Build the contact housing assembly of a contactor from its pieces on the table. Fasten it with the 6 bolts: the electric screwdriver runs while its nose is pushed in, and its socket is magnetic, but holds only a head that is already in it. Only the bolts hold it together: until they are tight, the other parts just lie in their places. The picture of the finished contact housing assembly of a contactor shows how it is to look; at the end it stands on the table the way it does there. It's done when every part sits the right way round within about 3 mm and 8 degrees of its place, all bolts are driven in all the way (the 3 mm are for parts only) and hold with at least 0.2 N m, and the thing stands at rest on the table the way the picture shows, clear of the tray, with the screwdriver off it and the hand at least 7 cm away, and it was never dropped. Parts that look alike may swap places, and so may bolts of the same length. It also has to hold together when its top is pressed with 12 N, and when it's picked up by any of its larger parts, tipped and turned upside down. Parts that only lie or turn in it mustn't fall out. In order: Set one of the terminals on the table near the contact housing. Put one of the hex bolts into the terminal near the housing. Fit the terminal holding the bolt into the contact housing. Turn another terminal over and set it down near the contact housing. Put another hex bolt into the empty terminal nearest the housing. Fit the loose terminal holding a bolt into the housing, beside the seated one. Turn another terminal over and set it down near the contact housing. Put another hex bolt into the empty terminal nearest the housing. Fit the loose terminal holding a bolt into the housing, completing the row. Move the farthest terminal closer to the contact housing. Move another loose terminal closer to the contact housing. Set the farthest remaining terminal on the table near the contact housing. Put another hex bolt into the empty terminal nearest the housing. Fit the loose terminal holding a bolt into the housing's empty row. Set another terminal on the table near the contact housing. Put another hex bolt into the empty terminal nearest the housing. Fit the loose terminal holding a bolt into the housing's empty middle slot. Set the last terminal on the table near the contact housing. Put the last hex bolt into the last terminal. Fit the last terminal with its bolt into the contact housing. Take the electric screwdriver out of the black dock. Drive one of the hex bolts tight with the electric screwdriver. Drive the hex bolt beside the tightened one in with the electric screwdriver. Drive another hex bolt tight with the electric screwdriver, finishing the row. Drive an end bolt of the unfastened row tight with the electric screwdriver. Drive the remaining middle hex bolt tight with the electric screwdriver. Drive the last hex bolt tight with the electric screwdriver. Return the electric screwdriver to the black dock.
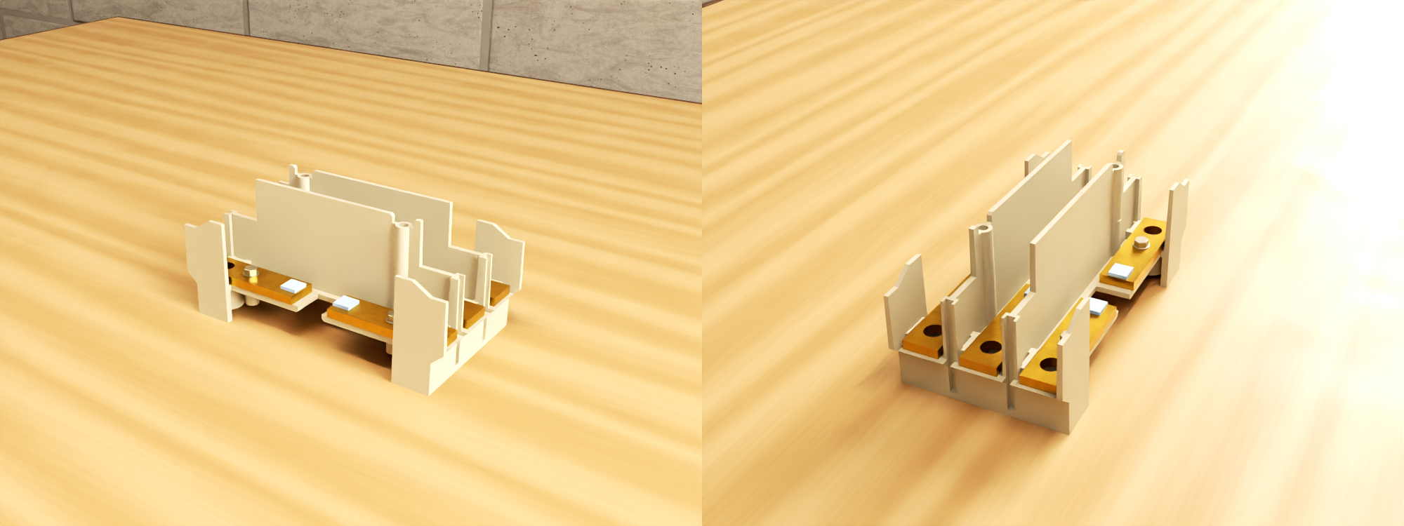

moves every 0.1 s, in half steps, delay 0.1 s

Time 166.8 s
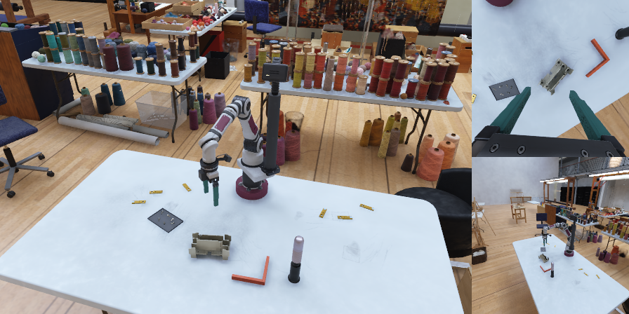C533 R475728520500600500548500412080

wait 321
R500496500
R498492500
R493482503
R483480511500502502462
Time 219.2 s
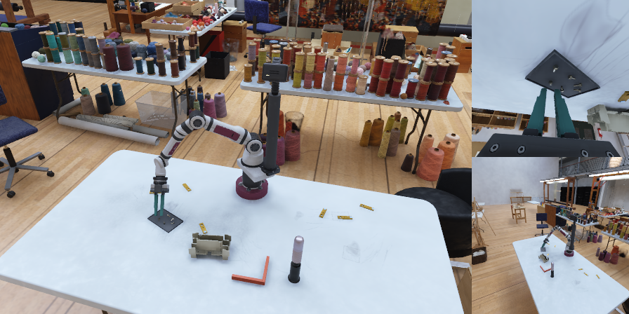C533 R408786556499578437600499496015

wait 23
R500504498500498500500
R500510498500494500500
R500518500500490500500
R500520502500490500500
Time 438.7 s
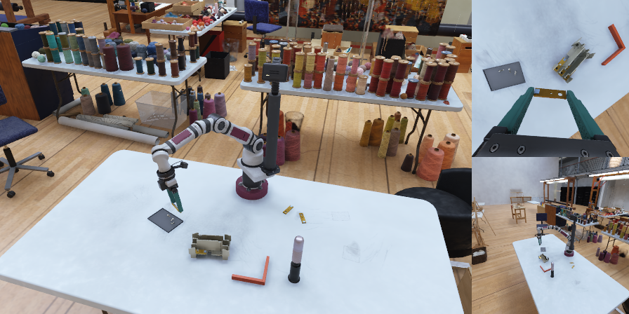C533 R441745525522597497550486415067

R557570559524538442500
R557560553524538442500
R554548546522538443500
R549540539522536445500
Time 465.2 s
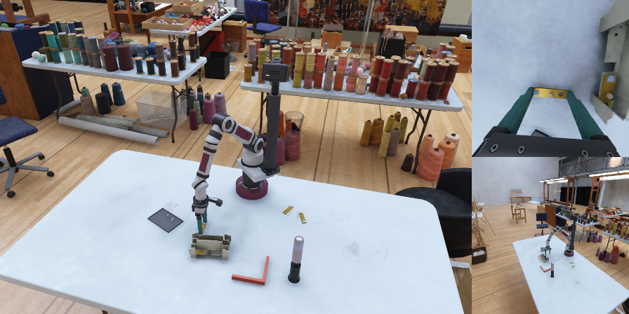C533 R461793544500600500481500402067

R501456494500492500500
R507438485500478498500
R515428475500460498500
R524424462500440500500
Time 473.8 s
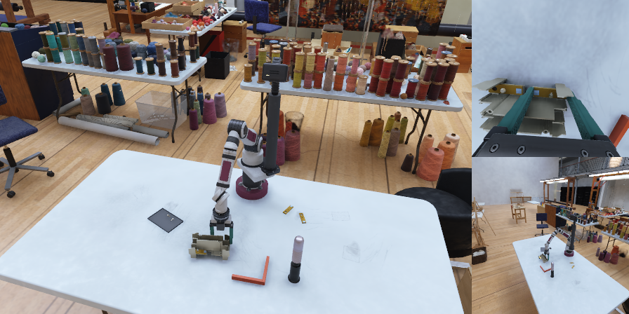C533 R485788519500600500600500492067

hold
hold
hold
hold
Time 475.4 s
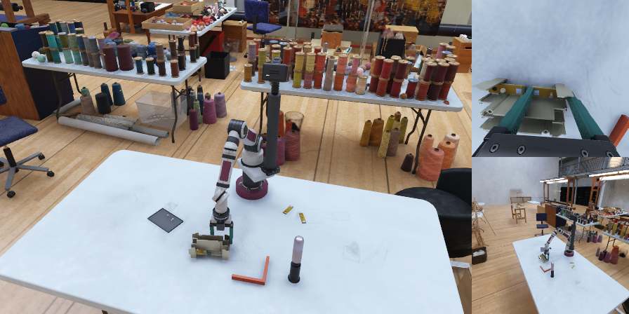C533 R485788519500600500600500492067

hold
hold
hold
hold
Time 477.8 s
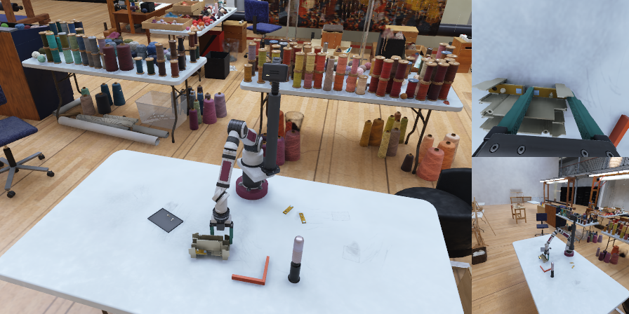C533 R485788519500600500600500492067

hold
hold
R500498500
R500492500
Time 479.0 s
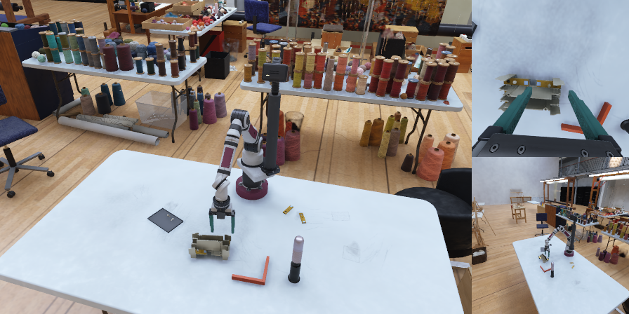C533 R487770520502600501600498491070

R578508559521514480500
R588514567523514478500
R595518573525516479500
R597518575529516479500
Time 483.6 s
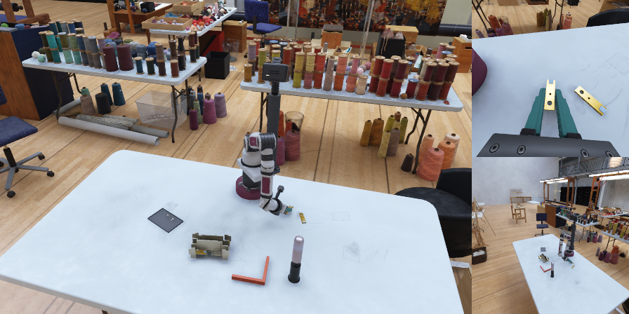C533 R564790579549564560577502436019

hold
R500500500500500500492
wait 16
R502498500
R502492500
R496480497498496500500
R489466492498490500500
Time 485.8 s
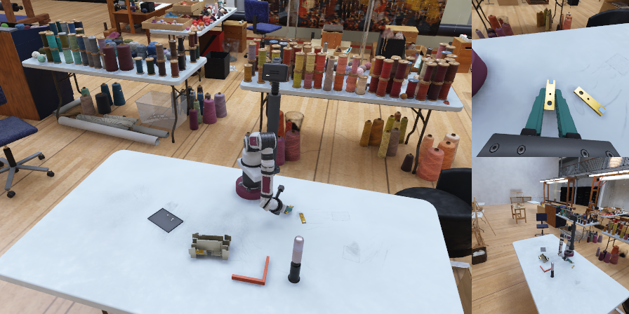C533 R564789579548564560577501436018

R469460481496476497500
R445462468495460497500
R419470455490446500500
R403480447489438502500
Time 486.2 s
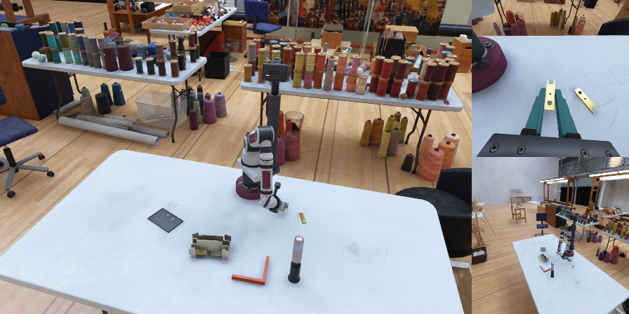C533 R553781573534567566590497457018

R395490444489434502500
R392494447491434502500
R388496448493434505500
R386496450495434505500
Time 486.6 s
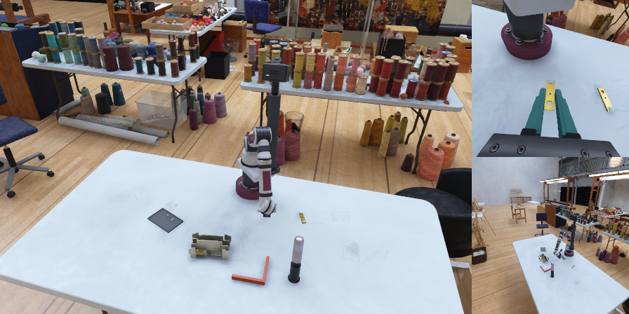C533 R531779562502572570600496501018

R383498455495436505500
R379498461497436505500
R379502463499436506500
R381504465500438508500
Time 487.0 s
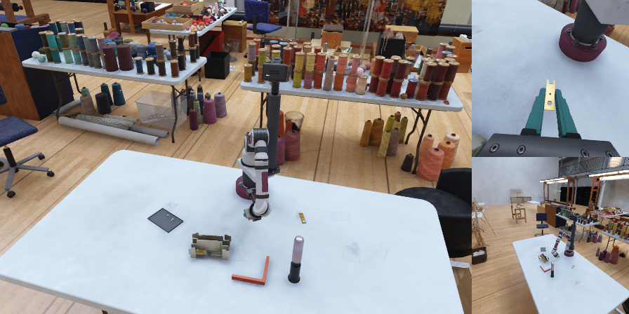C533 R509779555475573564592498538018

R380508469500438508500
R379510471502438509500
R381510475504440511500
R381510482504440511500
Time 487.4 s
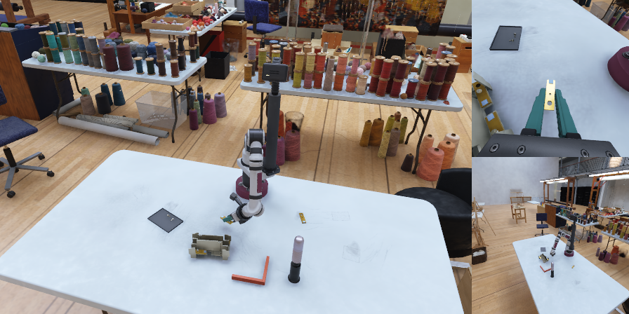C533 R484780549448570549569501572018

R390516488504444511500
R408524491504450509500
R436530493505464507500
R464534497503478505500
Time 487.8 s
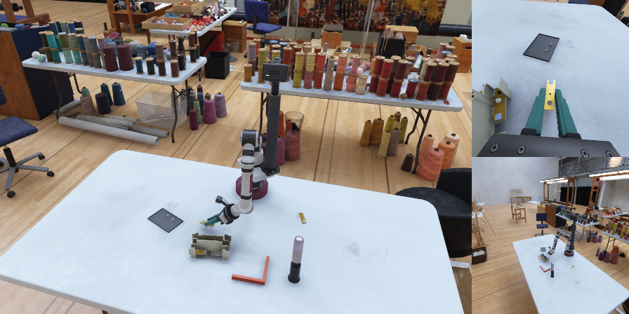C533 R461785546429565527537501593018

R486532499
R496526501500496500500
R500516500
R500508500
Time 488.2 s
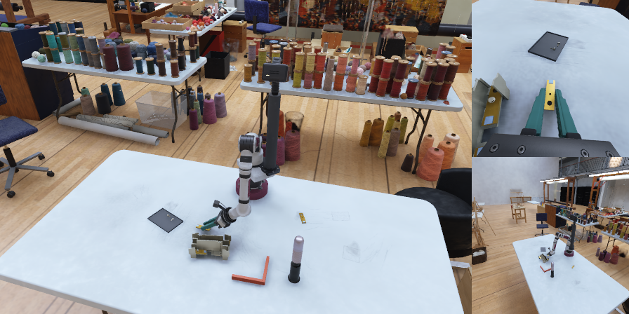C533 R459790545427564524532501595018

hold
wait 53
R500502500500500500524
hold
hold
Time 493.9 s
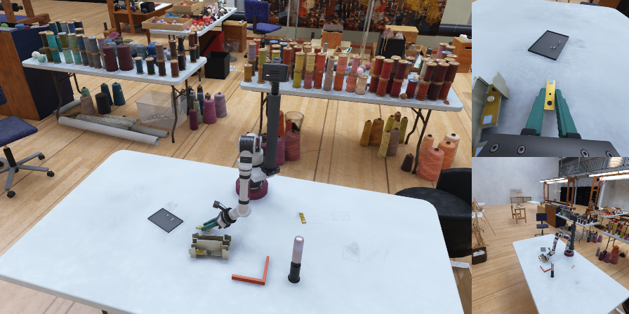C533 R460791545427564524532501595028

hold
hold
hold
R500496500
R500494502
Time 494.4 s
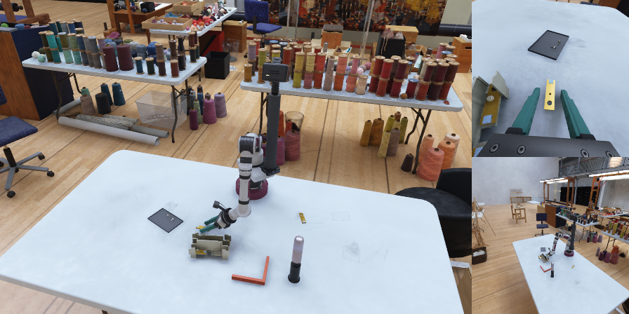C533 R460791545427564524532501595042

R498486502500502500500
R496474501500506500500
R493464503498518498473
R490466510499536494500
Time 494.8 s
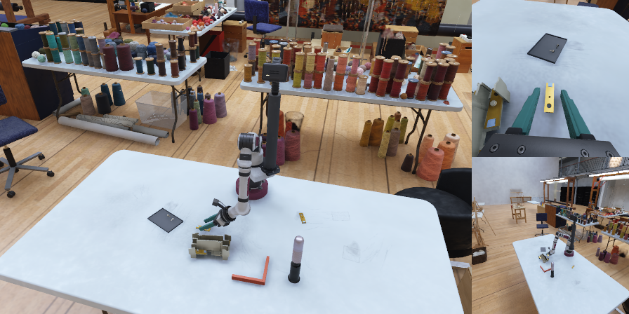C533 R459787546428564526535501594042

R490472516500552492500
R492482519500564490500
R494490519499570487500
R496492520499572487500
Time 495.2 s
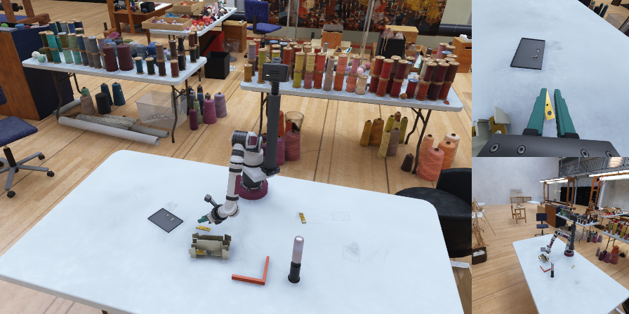C533 R458782550452570553573498569015

R496492518498572489500
R497494516498572489500
R496494511498572489500
R496494509500574490500
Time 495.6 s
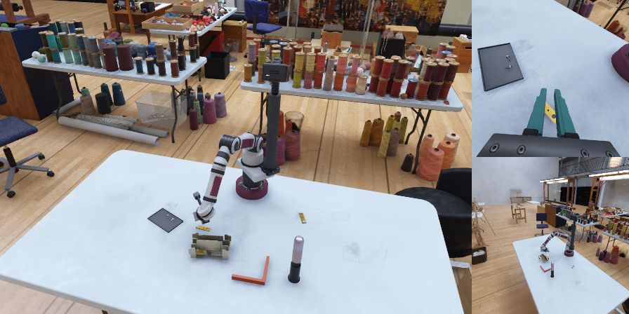C533 R458780553485573567595492530015

R496494509500574492500
R496496507500574492500
R495496503500574492500
R494496501500576490500
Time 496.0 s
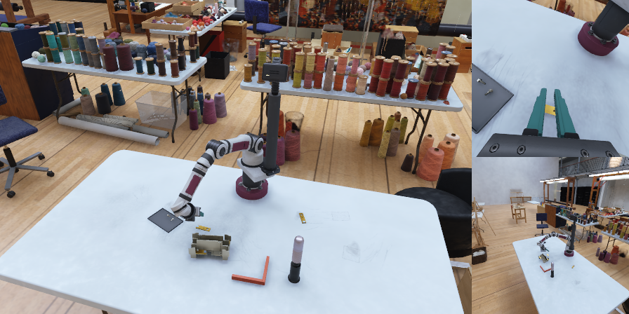C533 R458779554530573562595485471015

R494496501500576492500
R494496501502576492500
R492496498502576492500
R488496498502576492500
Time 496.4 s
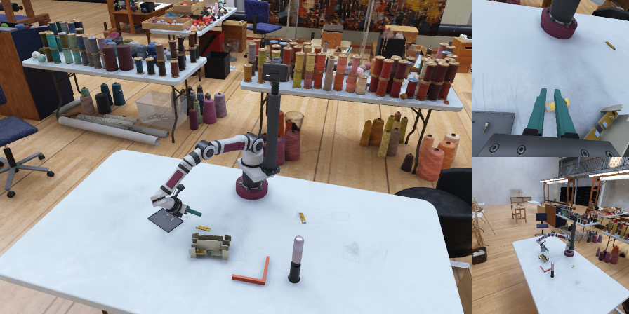C533 R457778554559570540570481431015

R486496497502576490500
R482496496502576490500
R481496494502576492500
R481496494502576492500
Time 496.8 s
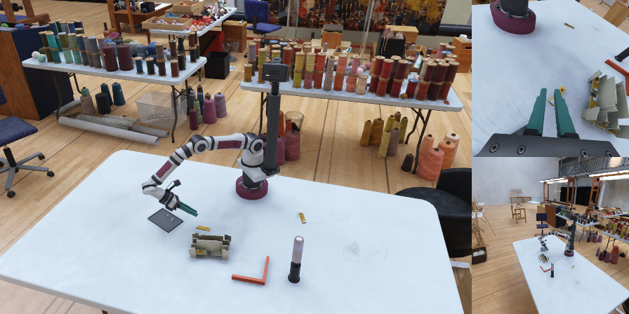C533 R454777552576565504522480405015

R479496494502578492500
R477496493502578492500
R473498494502578492500
R471498494502576490500
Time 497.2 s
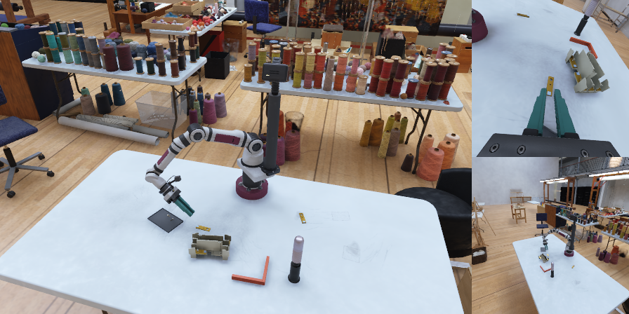C533 R450776550570561463468481407015

R470498496502576490500
R468500497502578492500
R465500499502578492500
R465500499502578490500
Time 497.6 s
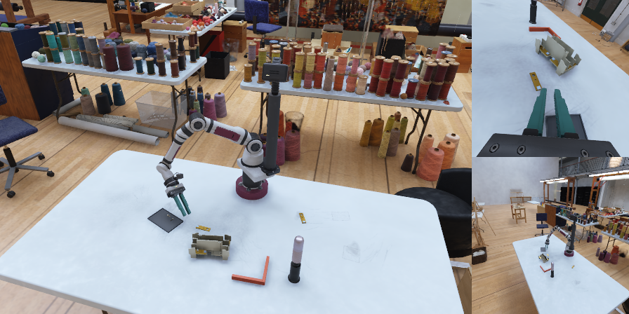C533 R443777548544558431422486439015

R465500501502576490500
R463502503502576492500
R462504506502576492500
R463504511500578490500
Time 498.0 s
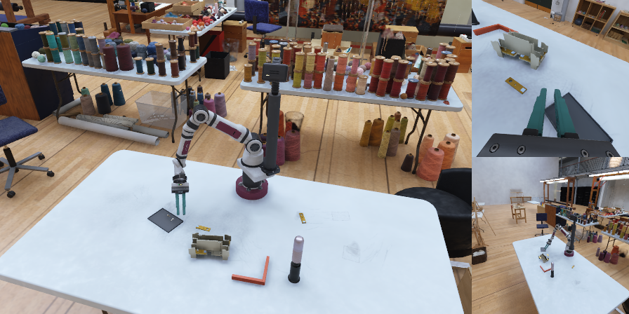C533 R435777549506557418401493488015

R465506513500578490500
R465508513502576492500
R466512515504574493500
R468514518501572494500
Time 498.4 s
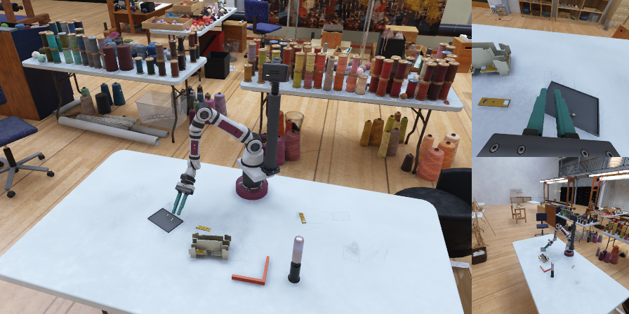C533 R427779552467559426409499541015

R472518519501564494500
R480526516503548496500
R488526510502532498500
R493518505
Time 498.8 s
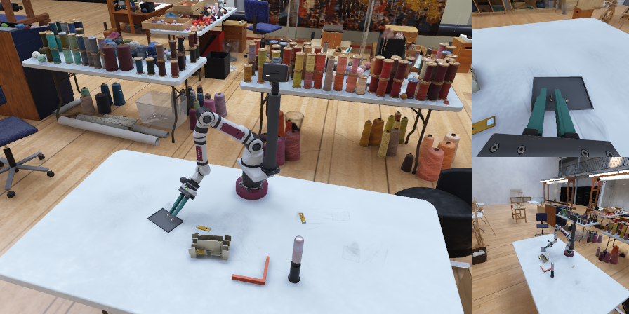C533 R422783556444562445432502573015

R496508501500506502500
hold
hold
hold
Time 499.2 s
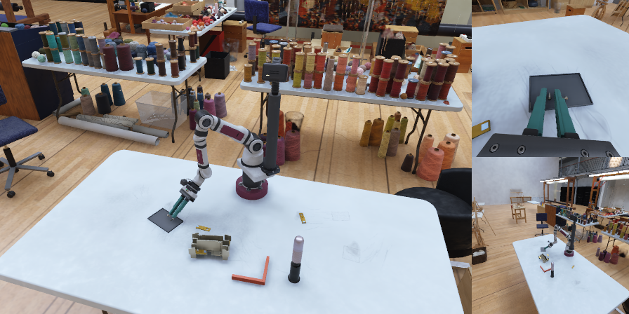C533 R421785556441562448435502576015

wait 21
R500504500
R500506500500498500500
R500512500500496500500
R500518500500496500500
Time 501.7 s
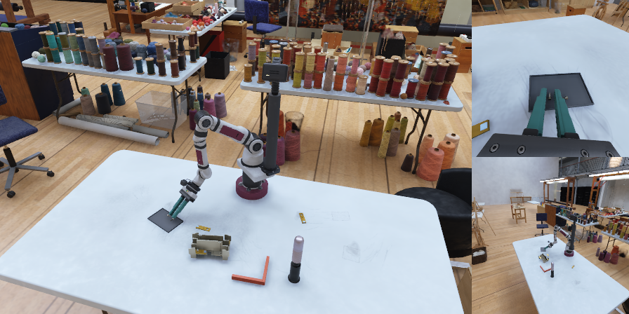C533 R421786556441561447434502575015

R500520500
R500518500500498500500
R500512500
hold
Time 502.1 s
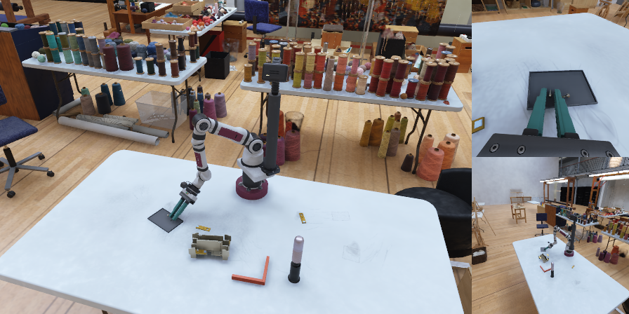C533 R421790556442561446433502574015

R500502500
R500500500500500500485
hold
hold
hold
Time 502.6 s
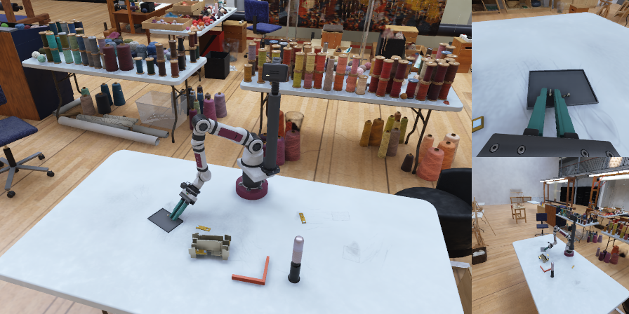C533 R421790556442561446433502574008

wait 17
R500498500
R500492500
R500480498498498498500
R503468495495494497500
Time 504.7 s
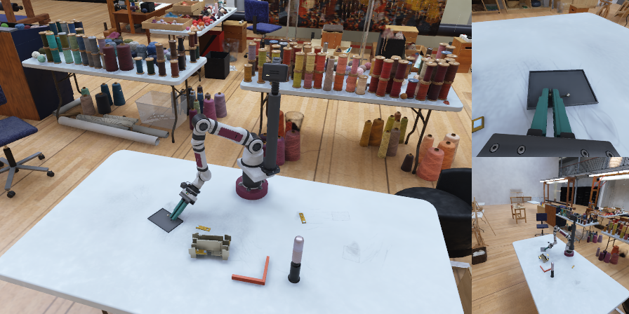C533 R421789556442561446433502574008

R511462486488484491500
R519462477482472486500
R530468474480462479500
R538474475479458475500
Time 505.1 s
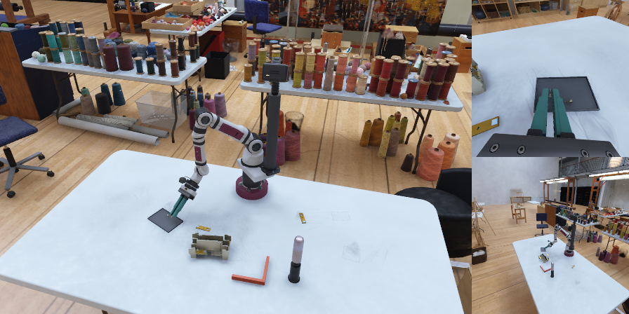C533 R424782553452560437426511567008

R541478478483454472500
R543482480490452471500
R544486485496450471500
R544488487502450470500
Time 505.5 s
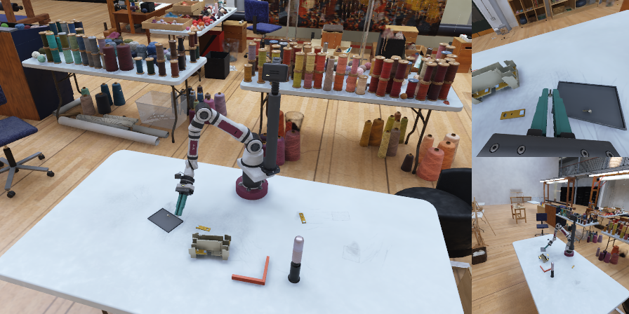C533 R432777548485558420414532539008

R545492491512452472500
R544496493519452475500
R544498495526454481500
R542498496532454484500
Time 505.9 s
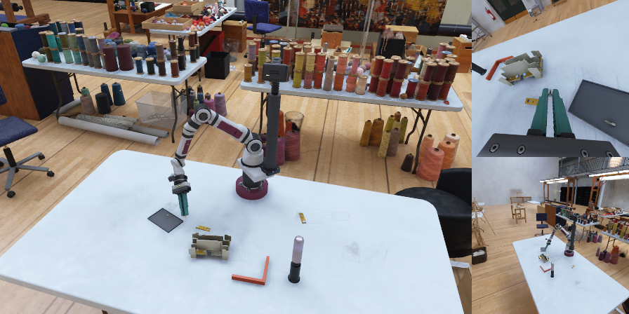C533 R442776546523563426413547512008

R541500498537458491500
R539502500539460498500
R535504501542464507500
R530504502542466515500
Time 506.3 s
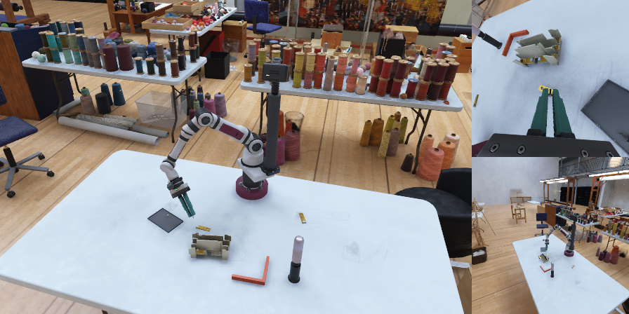C533 R451776546546576454414552499008

R528506502540470523500
R528510502539472528500
R524510501535476536500
R520510500530478541500
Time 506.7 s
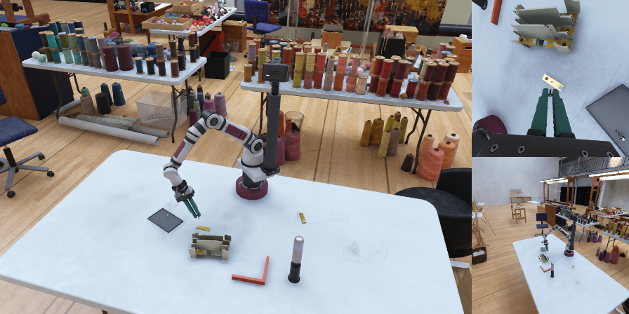C533 R457778547540591489408540493008

R516514499523482546500
R515518497517486544500
R513522495511488537500
R509524494505492526500
